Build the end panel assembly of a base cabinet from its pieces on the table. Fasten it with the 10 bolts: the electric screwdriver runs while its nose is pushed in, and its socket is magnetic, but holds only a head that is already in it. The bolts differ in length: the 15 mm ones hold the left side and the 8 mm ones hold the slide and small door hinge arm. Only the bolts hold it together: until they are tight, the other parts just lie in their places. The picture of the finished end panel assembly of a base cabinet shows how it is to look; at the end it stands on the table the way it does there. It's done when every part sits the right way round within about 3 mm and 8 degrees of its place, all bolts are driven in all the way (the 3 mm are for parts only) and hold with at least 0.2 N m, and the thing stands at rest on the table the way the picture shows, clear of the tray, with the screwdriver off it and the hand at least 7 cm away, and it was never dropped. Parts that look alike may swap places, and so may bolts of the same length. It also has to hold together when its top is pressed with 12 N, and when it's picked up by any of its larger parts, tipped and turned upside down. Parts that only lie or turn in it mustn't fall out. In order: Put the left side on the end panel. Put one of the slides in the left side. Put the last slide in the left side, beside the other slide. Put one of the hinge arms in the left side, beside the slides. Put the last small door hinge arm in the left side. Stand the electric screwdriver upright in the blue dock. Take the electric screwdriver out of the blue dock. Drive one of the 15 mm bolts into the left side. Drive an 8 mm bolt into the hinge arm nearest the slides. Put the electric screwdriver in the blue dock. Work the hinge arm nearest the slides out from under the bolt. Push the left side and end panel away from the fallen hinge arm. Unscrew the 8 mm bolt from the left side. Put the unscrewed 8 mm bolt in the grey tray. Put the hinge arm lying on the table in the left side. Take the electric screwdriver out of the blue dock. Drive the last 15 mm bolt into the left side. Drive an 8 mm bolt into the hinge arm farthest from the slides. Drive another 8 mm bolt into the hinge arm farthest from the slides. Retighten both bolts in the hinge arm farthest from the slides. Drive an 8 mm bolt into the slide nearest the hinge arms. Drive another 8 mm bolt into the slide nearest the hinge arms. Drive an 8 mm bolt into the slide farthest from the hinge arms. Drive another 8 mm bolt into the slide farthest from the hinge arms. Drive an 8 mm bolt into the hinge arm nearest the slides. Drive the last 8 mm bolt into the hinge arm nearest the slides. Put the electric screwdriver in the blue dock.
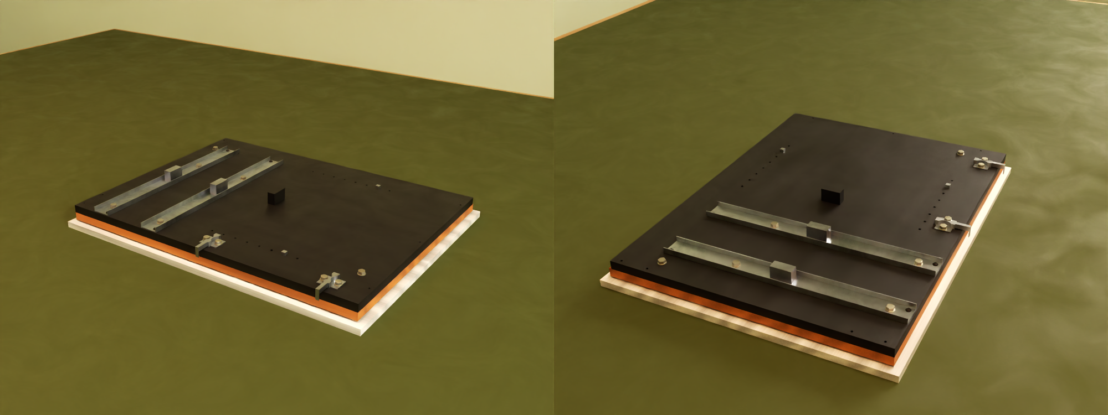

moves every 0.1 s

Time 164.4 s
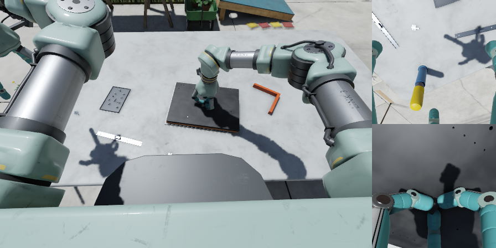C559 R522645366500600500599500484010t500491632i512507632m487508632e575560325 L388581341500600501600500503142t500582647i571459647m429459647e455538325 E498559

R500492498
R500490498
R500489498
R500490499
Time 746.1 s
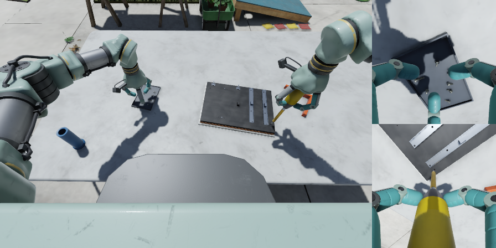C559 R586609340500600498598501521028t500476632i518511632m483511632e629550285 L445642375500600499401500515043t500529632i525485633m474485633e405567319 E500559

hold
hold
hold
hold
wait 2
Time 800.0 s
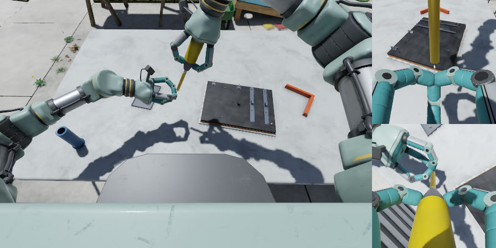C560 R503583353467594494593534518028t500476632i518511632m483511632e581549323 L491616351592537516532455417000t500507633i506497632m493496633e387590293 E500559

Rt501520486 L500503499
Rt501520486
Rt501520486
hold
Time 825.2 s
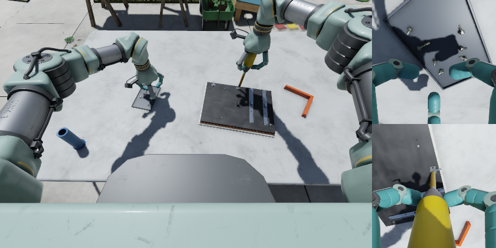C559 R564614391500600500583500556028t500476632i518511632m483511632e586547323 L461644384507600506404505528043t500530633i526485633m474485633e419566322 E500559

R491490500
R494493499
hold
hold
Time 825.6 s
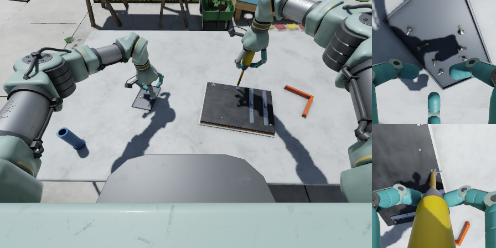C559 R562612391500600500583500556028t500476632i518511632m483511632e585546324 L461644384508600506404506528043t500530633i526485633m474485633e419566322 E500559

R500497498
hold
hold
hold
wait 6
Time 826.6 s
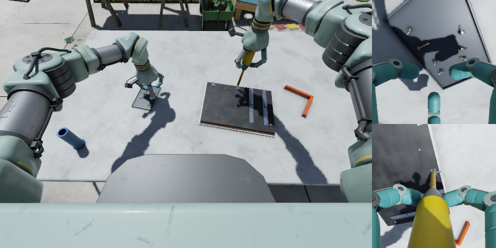C559 R562612391500600500583500556028t500476632i518511632m483511632e585546324 L461644384508600506404505528043t500530633i526485633m474485633e419566322 E500559

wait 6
Ri474481473
hold
hold
Ri474482474
hold
hold
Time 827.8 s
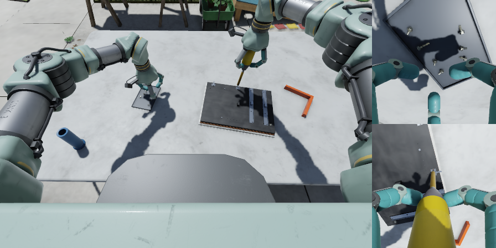C559 R562612391500600500583500556028t500476632i518511632m483511632e585546324 L461644384508600506404505528043t500530633i526485633m474485633e419566322 E500559

hold
hold
hold
hold
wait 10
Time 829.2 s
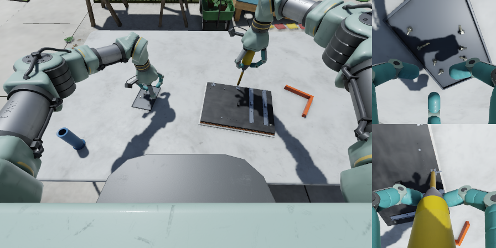C559 R562612391500600500583500556028t500476632i518511632m483511632e585546324 L461644384508600506404505528043t500530633i526485633m474485633e419566322 E500559

hold
hold
hold
hold
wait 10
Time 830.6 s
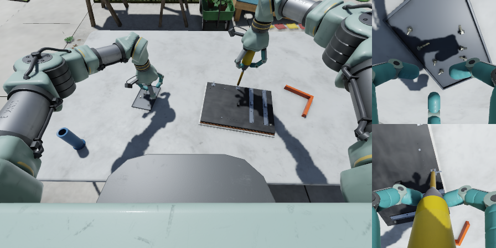C559 R562612391500600500583500556028t500476632i518511632m483511632e585546324 L461644384508600506404505528043t500530633i526485633m474485633e419566322 E500559

hold
R500499498
R500501498i474481473
R500503498
R499505497
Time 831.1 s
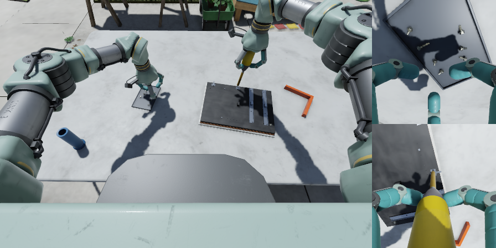C559 R562613391500600500583500556028t500475632i518511632m483511632e584546324 L461644384508600506404505528043t500530633i526485633m474485633e419566322 E500559

R499505497i474482474
R499505497
R500504498
R500502498
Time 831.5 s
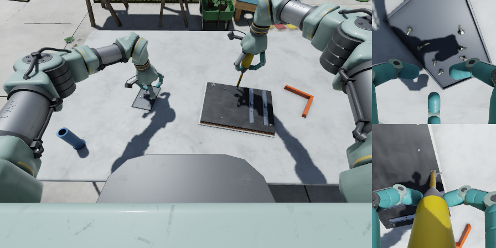C559 R562615391500600500583500556028t500476632i518511632m483511632e584548324 L461644384508600506404505528043t500530633i526485633m474485633e419566322 E500559

R500501498
R499500497
hold
R499498496
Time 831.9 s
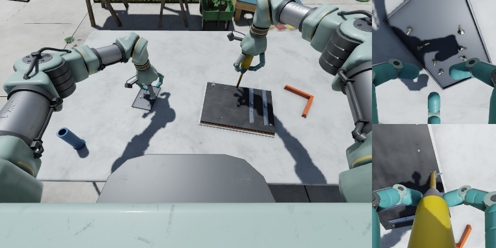C559 R562616391500600500583500556028t500476632i518511632m483511632e584548324 L461644384508600506404505528043t500530633i526485633m474485633e419566322 E500559

Ri474482473
hold
hold
Rt501520487
Rt501520487
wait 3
R500498499
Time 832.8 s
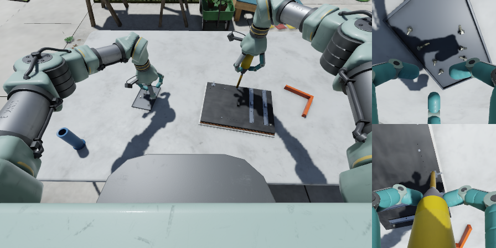C559 R562616391500600500583500556028t500476632i518511632m483511632e585548324 L461644384508600506404505528043t500530633i526485633m474485633e419566322 E500559

hold
R500498499
hold
hold
R499498497
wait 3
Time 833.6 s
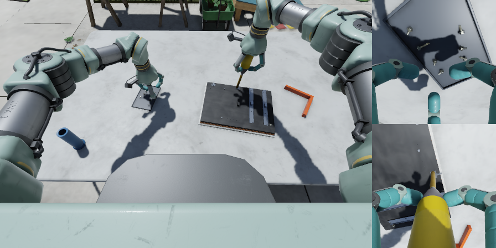C559 R562617391500600500583500556028t500476632i518511632m483511632e585548324 L461644384508600506404505528043t500530633i526485633m474485633e419566322 E500559

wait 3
Rt501520486
Rt501520486
hold
hold
Re493497502
hold
Ri474482474
hold
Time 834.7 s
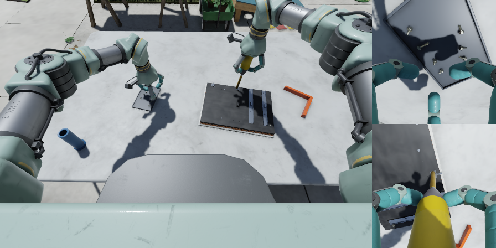C559 R561619390500600500583500555028t500476632i518511632m483511632e584550323 L460646383508600506404506529043t500530633i526485633m474485633e418568322 E500559

hold
hold
hold
hold
hold
hold
hold
Ri474481473
hold
Rt501520486
Ri474482474
hold
Rt501520486
R499497498i474482473
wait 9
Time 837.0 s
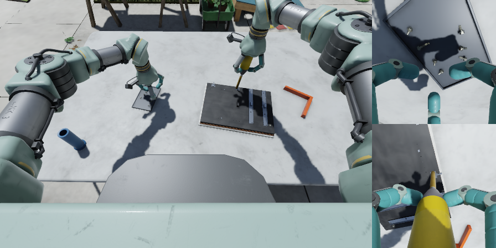C559 R561619390500600500583500555028t500475632i518511632m483511632e583550323 L460646383508600506404505529043t500530633i526485633m474485633e418568322 E500559

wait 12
R500497499
hold
hold
hold
hold
hold
hold
hold
hold
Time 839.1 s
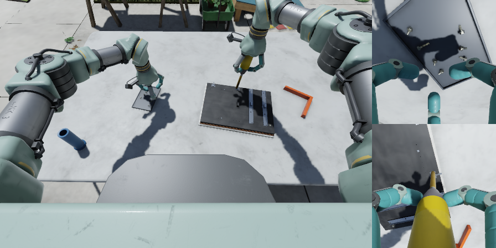C559 R561619391500600500583500555028t500475632i518511632m483511632e583550323 L460646383508600506404505529043t500530633i526485633m474485633e418568322 E500559

hold
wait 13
R500498496
hold
R500499497
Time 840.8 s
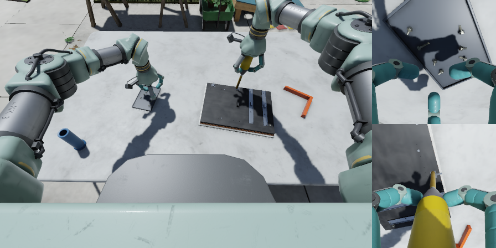C559 R561619390500600500583500555028t500475632i518511632m483511632e583550323 L460646383508600506404506529043t500530633i526485633m474485633e418568322 E500559

hold
R499499498
hold
hold
R500497498
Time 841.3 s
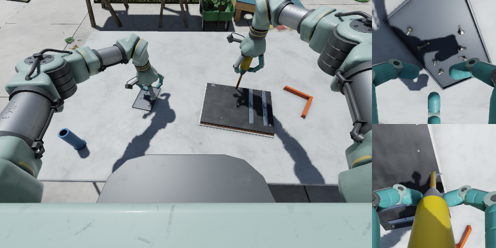C559 R562619386500600500583500555028t500475632i518511632m483511632e584549319 L461645379508600506404505529043t500530633i526485633m474485633e419567318 E500559

hold
hold
hold
hold
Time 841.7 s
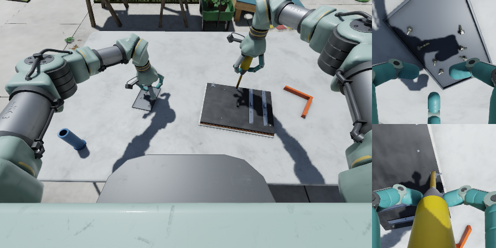C559 R561619390500600500583500555028t500475632i518511632m483511632e583550323 L460646383508600506404506529043t500530633i526485633m474485633e418568322 E500559

hold
R499497497
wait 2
R500498497
R501498497
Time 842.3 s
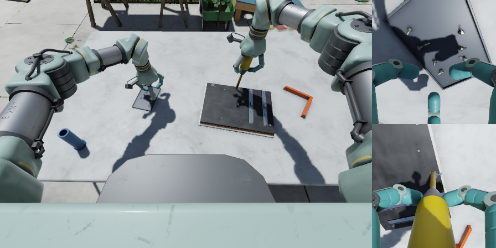C559 R561619390500600500583500555028t500475632i518511632m483511632e583550323 L460646383508600506404505529043t500530633i526485633m474485633e418568322 E500559

hold
R501499497i474482474
R500499498
hold
R499499499
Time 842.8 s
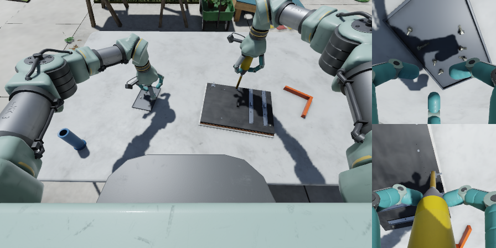C559 R563619386500600500583500555028t500475632i518510632m483511632e585549319 L461645379508600506404506529043t500530633i526485633m474485633e419567317 E500559

Ri474482473
R498499498
R498498497
hold
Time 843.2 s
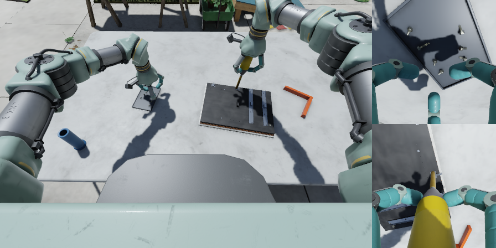C558 R562619386500600500583500555028t500475632i518511632m483511632e584549319 L461645379508600506404505529043t500530633i526485633m474485633e420567318 E500559

R499498496i474482474
R501498496
hold
R502497498
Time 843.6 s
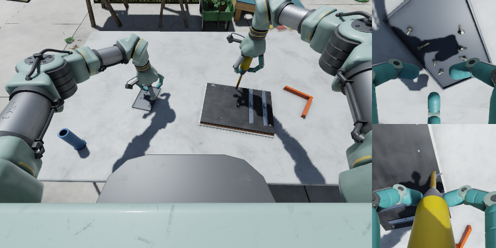C559 R562619386500600500583500556028t500476632i518511632m483511632e585549319 L461645379508600506404506529043t500530633i526485633m474485633e420567317 E500559

R502497499i475482474
R501498499
R499498498i474482474
Ri474482473
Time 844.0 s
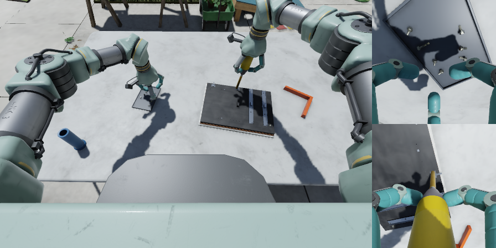C559 R562619390500600500583500555028t500475632i518510632m483511632e583550323 L460646383508600506404506529043t500530633i526485633m474485633e418568322 E500559

Rt501521486
Ri474482474
Rt501521486
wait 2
Re491496503
